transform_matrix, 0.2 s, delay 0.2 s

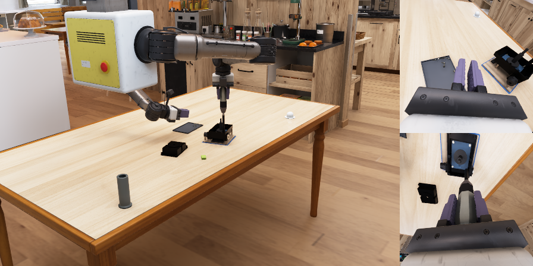R 491 -164 231, 1 0 -100, 58 -82 0, 30. L 496 71 106, 89 -40 -22, -41 -91 0, 9. Base. Camera -1042 -1236 733, 74 58 -34, 61 -79 -3
right matrix: 0.818 0.575 0.009 0.491 0.575 -0.818 0.002 -0.164 0.008 0.003 -1.000 0.231; gripper: 0.030
left matrix: 0.201 -0.412 0.889 0.496 -0.090 -0.911 -0.402 0.071 0.975 0.001 -0.221 0.106; gripper: 0.009
base: 0.000 0.000 0.000

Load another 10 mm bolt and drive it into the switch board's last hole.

right matrix: 0.818 0.575 0.009 0.491 0.575 -0.818 0.002 -0.164 0.008 0.003 -1.000 0.230; gripper: 0.000
left matrix: 0.201 -0.411 0.889 0.496 -0.089 -0.911 -0.402 0.070 0.976 0.001 -0.220 0.106; gripper: 0.010
